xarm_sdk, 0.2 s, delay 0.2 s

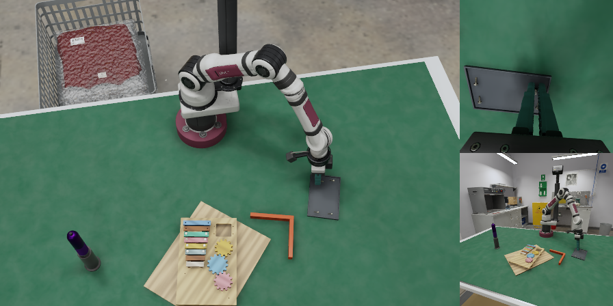R 266 335 16, 3 12 -99, -96 26 0, 6. Camera 978 -49 1504, -50 7 -87, 16 99 -1
arm.set_servo_cartesian([266.3, 335.3, 16.0, 179.8, 6.8, -105.4])
arm.set_gripper_position(66)

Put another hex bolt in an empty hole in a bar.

arm.set_servo_cartesian([267.7, 329.9, 29.9, 180.2, 6.0, -104.8])
arm.set_gripper_position(1)
